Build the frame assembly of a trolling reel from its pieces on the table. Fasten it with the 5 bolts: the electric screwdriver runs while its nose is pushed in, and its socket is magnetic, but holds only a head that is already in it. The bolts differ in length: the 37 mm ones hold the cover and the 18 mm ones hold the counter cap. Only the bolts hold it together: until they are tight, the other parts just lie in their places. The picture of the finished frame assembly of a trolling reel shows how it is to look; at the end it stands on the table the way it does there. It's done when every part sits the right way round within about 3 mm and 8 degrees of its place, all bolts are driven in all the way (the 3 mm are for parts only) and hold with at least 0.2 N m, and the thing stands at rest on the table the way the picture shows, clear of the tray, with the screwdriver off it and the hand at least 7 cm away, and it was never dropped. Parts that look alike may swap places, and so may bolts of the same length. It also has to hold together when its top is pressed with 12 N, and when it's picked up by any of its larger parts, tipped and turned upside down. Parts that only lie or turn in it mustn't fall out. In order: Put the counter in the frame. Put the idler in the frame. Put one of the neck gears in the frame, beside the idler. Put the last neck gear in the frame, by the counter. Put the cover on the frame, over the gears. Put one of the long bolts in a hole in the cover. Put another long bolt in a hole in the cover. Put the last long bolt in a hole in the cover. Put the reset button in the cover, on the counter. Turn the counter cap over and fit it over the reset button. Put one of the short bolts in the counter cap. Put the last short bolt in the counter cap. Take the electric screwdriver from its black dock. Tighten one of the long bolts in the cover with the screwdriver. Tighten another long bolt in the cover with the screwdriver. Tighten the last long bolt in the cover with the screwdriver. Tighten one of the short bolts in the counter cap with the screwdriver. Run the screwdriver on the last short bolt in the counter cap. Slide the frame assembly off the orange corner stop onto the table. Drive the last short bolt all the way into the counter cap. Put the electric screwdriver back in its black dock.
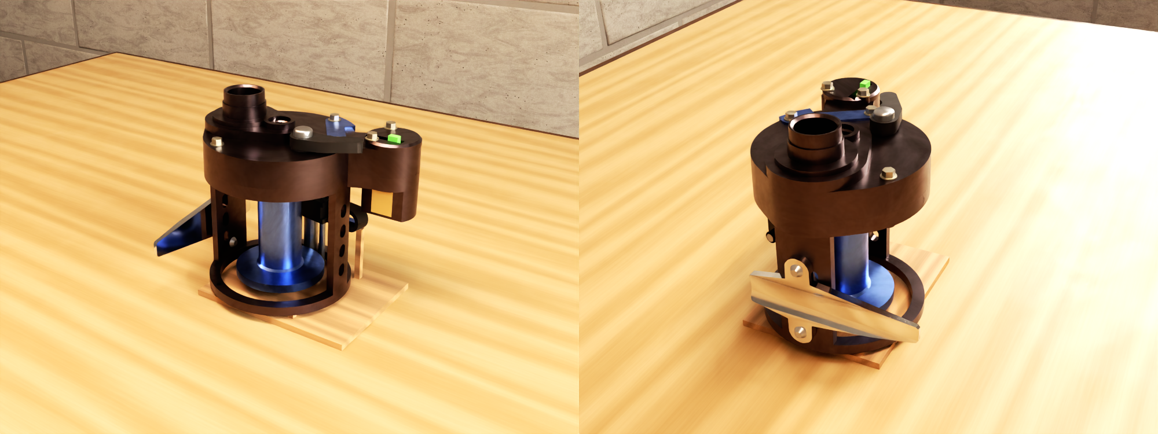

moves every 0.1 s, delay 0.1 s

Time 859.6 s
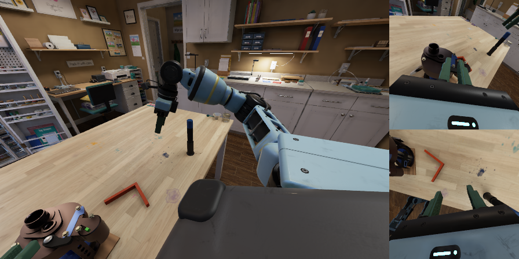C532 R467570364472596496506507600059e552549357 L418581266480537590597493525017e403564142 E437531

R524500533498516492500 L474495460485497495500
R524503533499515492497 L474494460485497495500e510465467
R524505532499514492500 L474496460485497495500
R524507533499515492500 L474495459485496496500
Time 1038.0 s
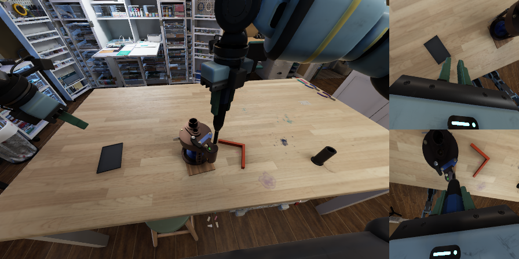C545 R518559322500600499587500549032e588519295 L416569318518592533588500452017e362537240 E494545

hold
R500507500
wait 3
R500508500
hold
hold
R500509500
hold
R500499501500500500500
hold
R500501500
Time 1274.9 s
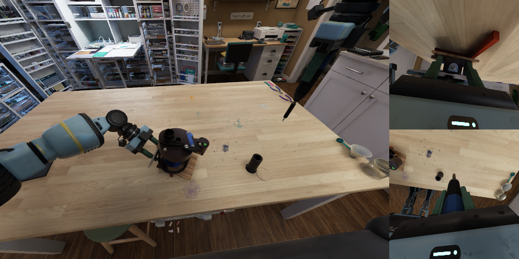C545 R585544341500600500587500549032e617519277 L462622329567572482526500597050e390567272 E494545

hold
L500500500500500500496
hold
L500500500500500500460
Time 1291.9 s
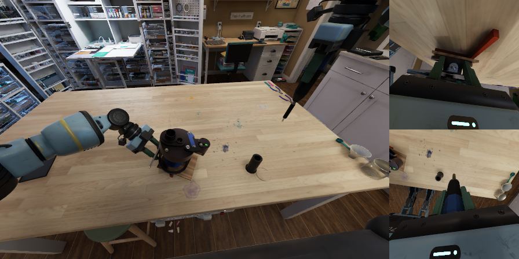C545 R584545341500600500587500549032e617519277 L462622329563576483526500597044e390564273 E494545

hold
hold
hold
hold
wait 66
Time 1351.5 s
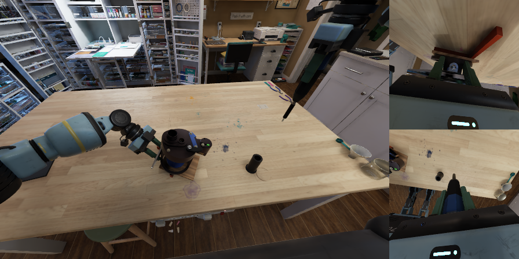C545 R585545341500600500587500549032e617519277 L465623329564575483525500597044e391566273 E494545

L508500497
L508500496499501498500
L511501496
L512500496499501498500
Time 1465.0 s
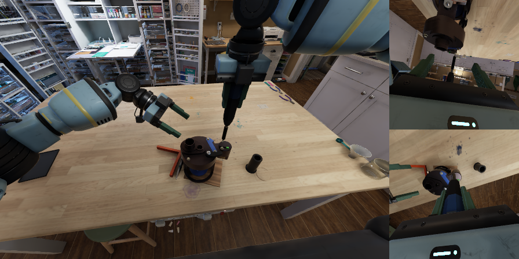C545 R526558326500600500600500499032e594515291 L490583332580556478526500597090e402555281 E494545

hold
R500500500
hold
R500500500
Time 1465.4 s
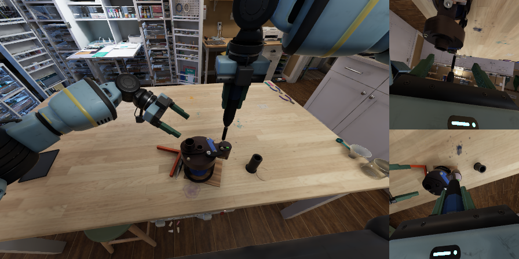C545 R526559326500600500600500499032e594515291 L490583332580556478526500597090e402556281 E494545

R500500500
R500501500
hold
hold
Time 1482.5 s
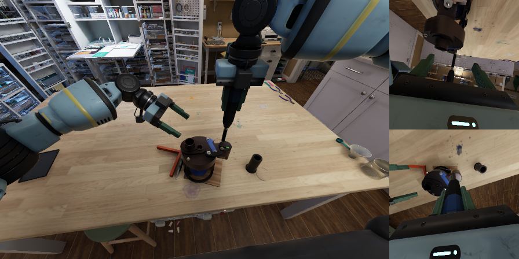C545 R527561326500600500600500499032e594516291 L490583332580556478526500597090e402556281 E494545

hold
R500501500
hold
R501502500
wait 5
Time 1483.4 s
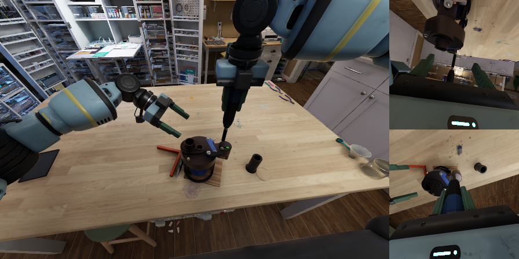C545 R527561326500600500600500499032e594516291 L490583332580556478526500597090e402556281 E494545

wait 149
R500502500
R500503499
hold
hold
hold
hold
R500503500
hold
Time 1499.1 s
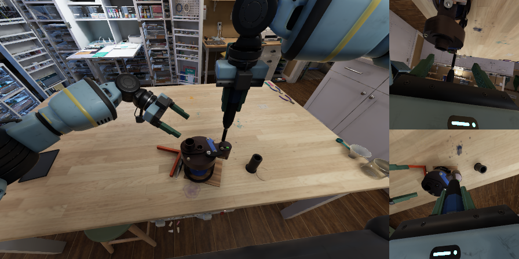C545 R527561326500600501600500499032e594516291 L490583332580556478526500597090e402556281 E494545

hold
hold
R500503500
hold
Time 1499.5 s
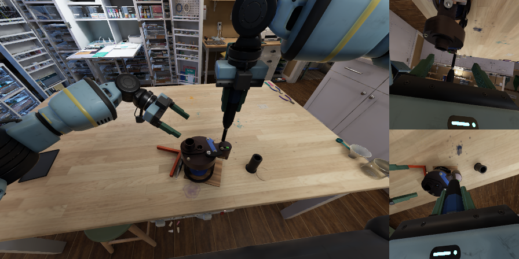C545 R526561326500600501600500499032e594516291 L490583332580556478526500597090e402556281 E494545

R500504500
hold
hold
hold
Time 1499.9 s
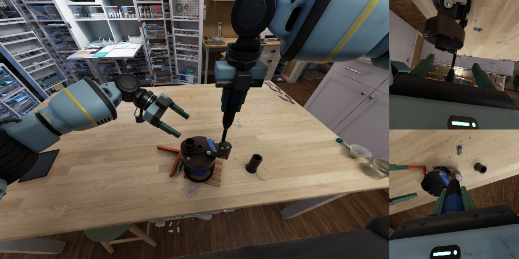C545 R526561326501600501600499499032e594516291 L490583332580556478526500597090e402556281 E494545

R501504501
hold
R500504500
R500504500
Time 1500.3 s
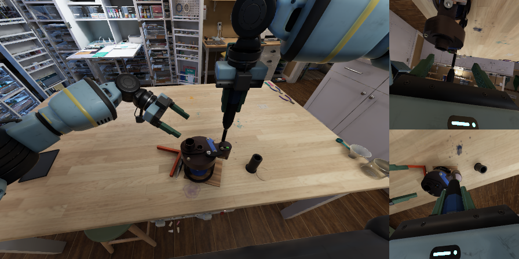C545 R526562326500600500600500499031e594517291 L490583332580556478526500597090e402556281 E494545

hold
R500504500
hold
R500504500
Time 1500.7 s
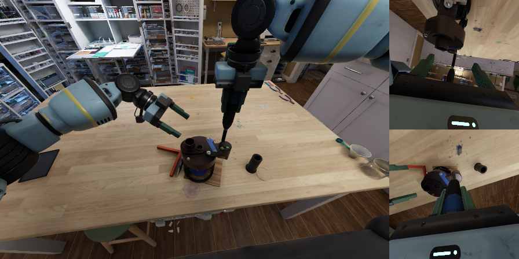C545 R526562326500600500600500499032e594517292 L490583332580556478526500597090e402556281 E494545

hold
R501505500
hold
hold
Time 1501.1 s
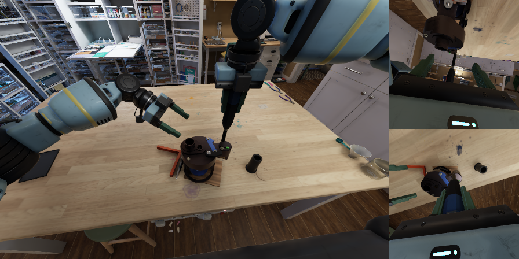C545 R527562326500600500600500499032e595517292 L490583332580556478526500597090e402556281 E494545

R500504500
hold
hold
Re502499499
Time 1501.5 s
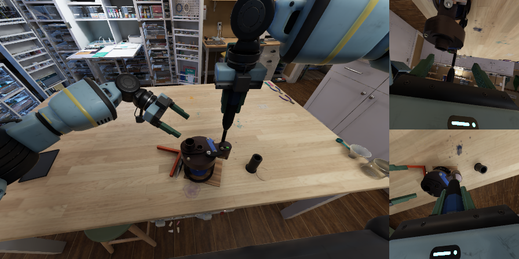C545 R526562326500600500600500499032e594517292 L490583332580556478526500597090e402556281 E494545

R500504500
hold
hold
R501504500
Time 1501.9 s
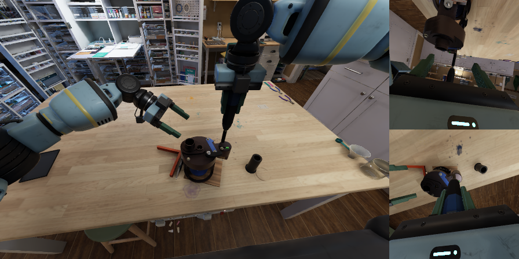C545 R526563326500600500600500499032e594517292 L490584333580556478526500597090e402556282 E494545

hold
hold
hold
hold
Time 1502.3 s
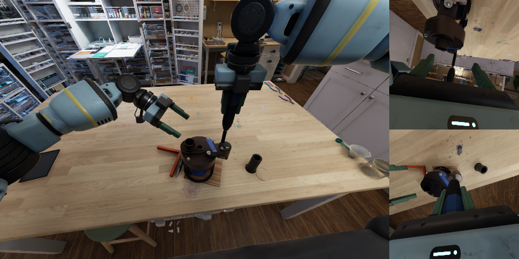C545 R527563326500600500600500499032e595517292 L490584333580556478526500597090e402556282 E494545

hold
hold
hold
hold
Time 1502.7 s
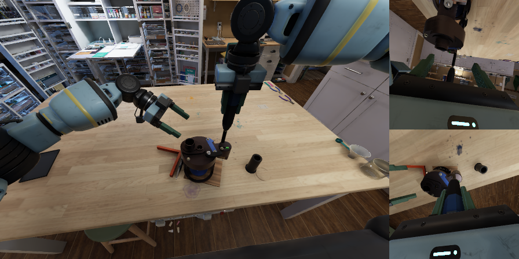C545 R527563326500600500600500499032e595517292 L490584333580556478526500597090e402556282 E494545

hold
hold
hold
hold
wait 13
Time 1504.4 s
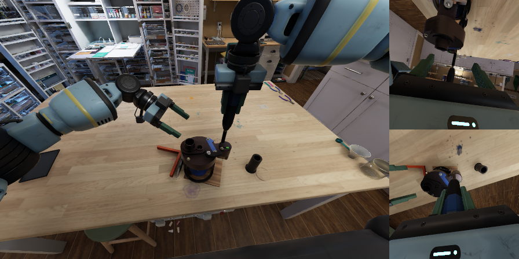C545 R527563326500600500600500499032e595517292 L490584333580556478526500597090e402556282 E494545

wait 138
R500503500
R500502501
R500501501
R500500500
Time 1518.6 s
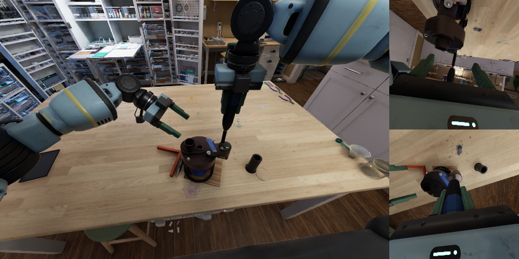C545 R527563326500600500600500499032e594517292 L490584333580556478526500597090e402556282 E494545

R501499500
R501499500
R501499500
R500499499500500500500
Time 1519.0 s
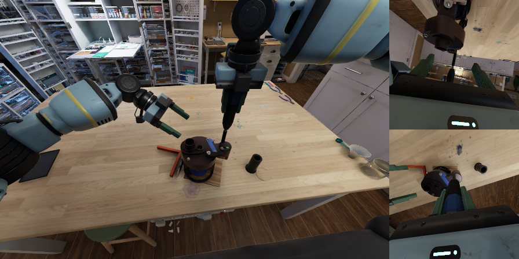C545 R527562326500600500600500499032e595517291 L490584333580556478526500597090e402556281 E494545

hold
hold
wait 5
R500498500
R500497500
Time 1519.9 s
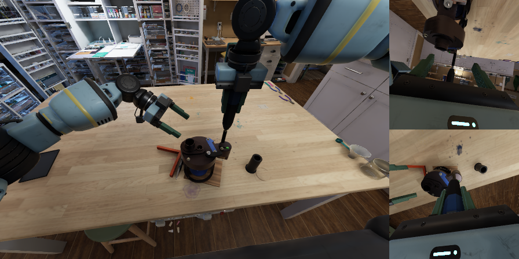C545 R527562326500600500600500499032e595517291 L490584333580556478526500597090e402556281 E494545

R500496500
R500494500
R500494500
R500495500
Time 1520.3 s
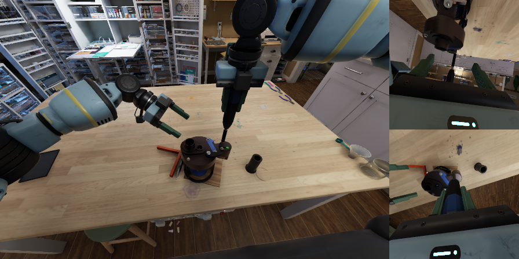C545 R527561326500600500600500499032e594516291 L490583333580556478526500597090e402556281 E494545

R500495500
R500495499
R500495499
R500495500
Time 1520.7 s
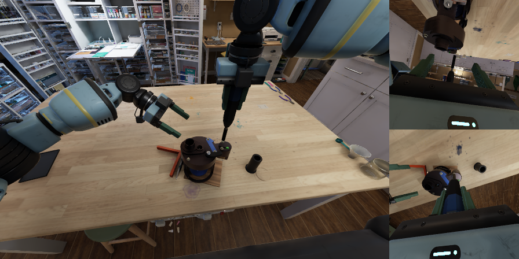C545 R527559326500600500600500499032e594515291 L490584333580556478526500597090e402556281 E494545

R500495500
R500496500
R500496500
hold
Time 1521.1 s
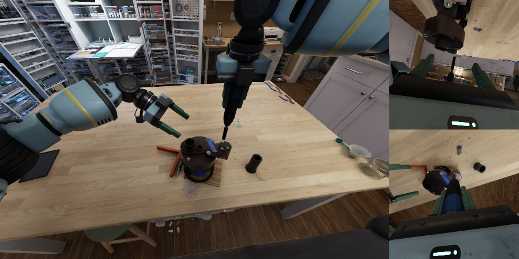C545 R527558326500600500600500499032e594515291 L490584333580556478526500597090e402556281 E494545

hold
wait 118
R500494499 L496499499503501501500
R501484499 L489498498509504502500
R509484498 L480496497515508503500
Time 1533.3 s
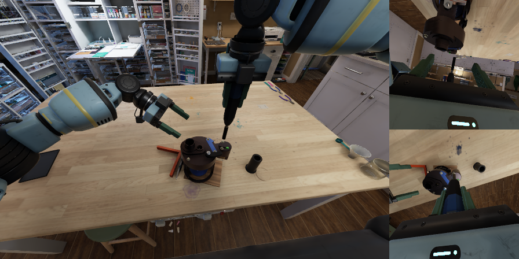C545 R527556326500600500600500499032e594514290 L489583332579558479527497596090e400555280 E494545

R524499495500501500500e521500490 L471495494522511505500
R536514493499502500500 L465494493526513506500
R541521493499502500500 L463492493527515507500
R541523493499502500500 L462493493527517509500
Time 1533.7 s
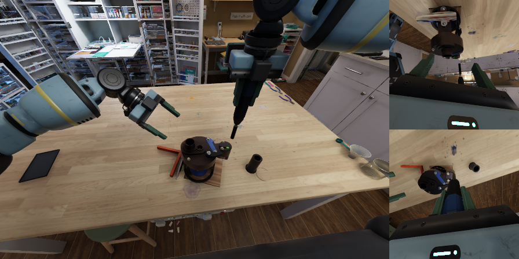C545 R538558324500600500600500497032e606517285 L476581330571569488544468584090e389551274 E494545

R542524493499502500500 L461495493527517510500e475488480
R541522493 L462495492525518510500
R538521492499502499500 L462495492524519511500
R530520493 L462495493523520512500
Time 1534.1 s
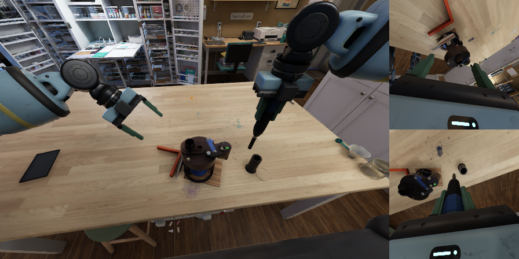C545 R556569321500600499600500494032e620526277 L459579326559581502569449551090e378548265 E494545

R518518496 L460494493522520513500
R507514498e506504494 L460494493521521514500e482490478
R502506500 L461494493520522515500
L462493493518522516500
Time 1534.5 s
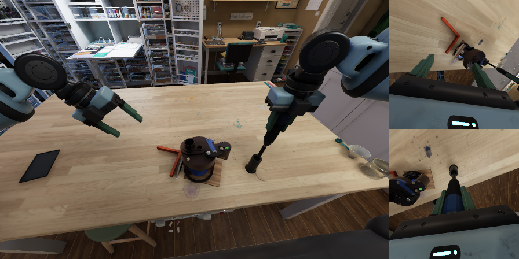C545 R563576319500600498600500493032e624528274 L442576323544589515589455508090e370544255 E494545

L461493493517522517500
L461494493516521518500
L462494493514520518500
L467494494511518515500
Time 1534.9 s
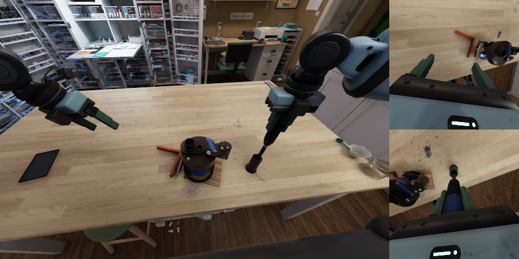C545 R563576319500600498600500493032e624528274 L425573320527592527593482469090e364542245 E494545

L477496496508514511500
L486498498505508507500
L494499499502503503500
hold
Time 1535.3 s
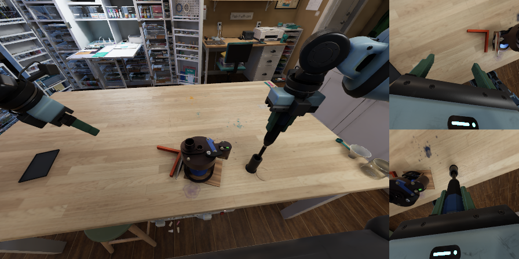C545 R563576319500600498600499493032e624528274 L416572318519592533588500452090e362542241 E494545

hold
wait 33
R500500499
R500508500
R500517500500501501500
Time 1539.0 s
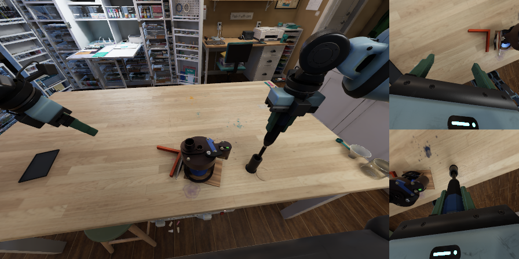C545 R563577319500600498600499493032e624528274 L416572318518592533588500452090e362542241 E494545

R500522500
R500524500500500500500
R499524501
R499524501
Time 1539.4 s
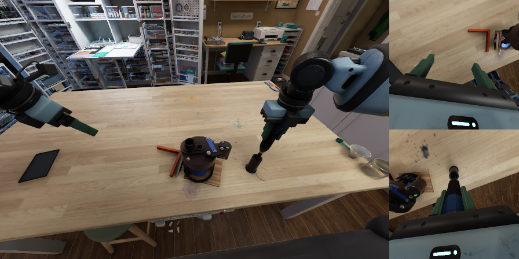C545 R563588320500600498600500493032e625533274 L416572318518592533588500452090e362542241 E494545

R499523500e500506501
R500522499 Le500496499
R501516499e501505500
R501510500
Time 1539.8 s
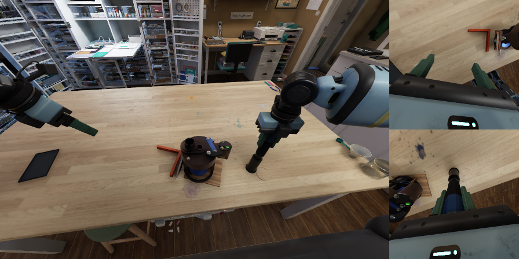C545 R563597320500600499600500493032e625535275 L416571318518592534588500452090e362541241 E494545

R501508498 L500502499
hold
hold
hold
hold
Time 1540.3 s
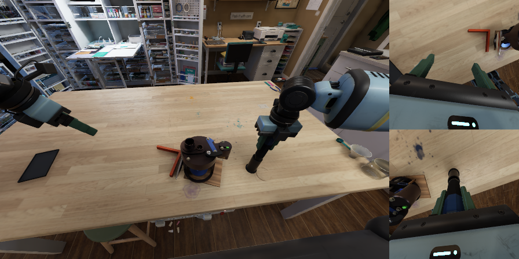C545 R563599319500600498600500493032e625536275 L416571318518592533588500452090e362541240 E494545

R500500500500500500518
hold
hold
hold
hold
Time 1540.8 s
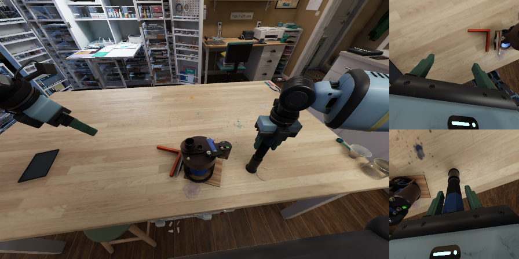C545 R563599319500600498600500493050e625536275 L416571318518592533588500452090e362541241 E494545

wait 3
R500499500
R500493500
R500484500
R500473500
R500464500
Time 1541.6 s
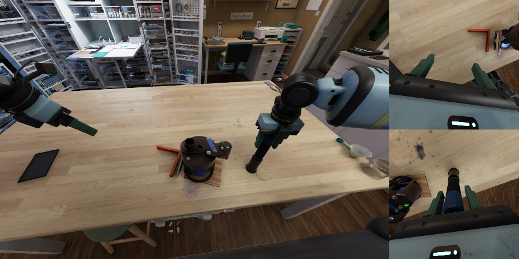C545 R563594319500600498600500493050e625534274 L416571318518592533588500452090e362541240 E494545

R500462501
R500464501e497484499
R500471500
R499480500
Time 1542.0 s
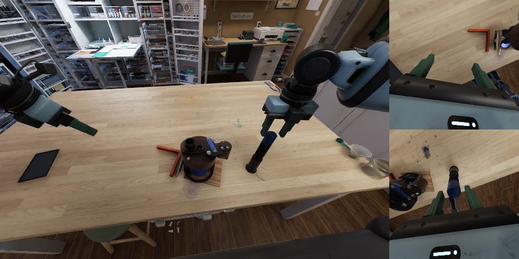C545 R563578320500600499600500493050e624528274 L416571318518592533588500452090e362541241 E494545

R499490500
R500496500
hold
hold
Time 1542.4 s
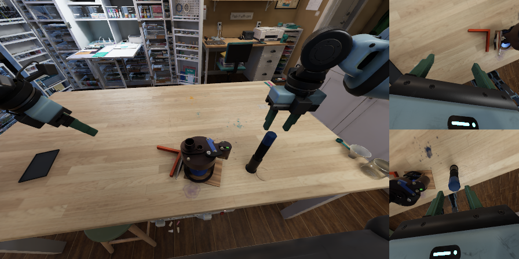C545 R563575319500600498600500493050e624527274 L416572318518592533588500452090e362542241 E494545

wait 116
R500500500500500500491
R497499500500496500500
R491499500500490500487
R485498499500483500500
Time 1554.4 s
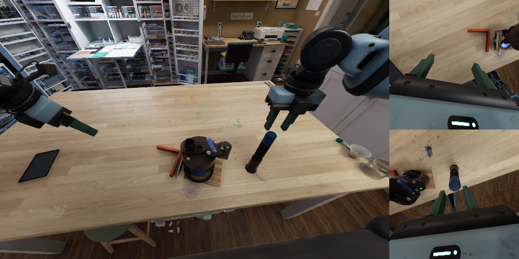C545 R562574320500600498600500500036e623527275 L416572318518592533588500452090e361542241 E494545

R480497499500476500496
R477499499500473500500
R477502499500473501491e487496512
R480505498500475501500 Le500498500
